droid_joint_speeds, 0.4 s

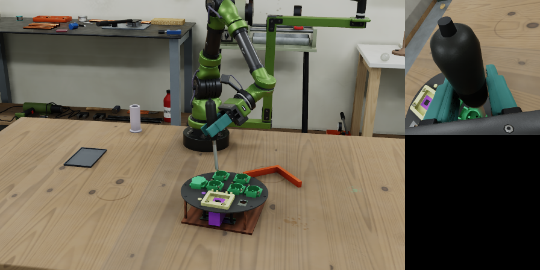R joints -28 13 13 125 -94 84 -53, 369 60 952, 53 -68 -50, -84 -48 -25, 36. Camera 1726 242 1466, -92 -14 -36, -15 99 1

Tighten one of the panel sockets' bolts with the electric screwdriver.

[0.00, 0.07, -0.01, -0.11, 0.03, 0.04, -0.16, 1.00]
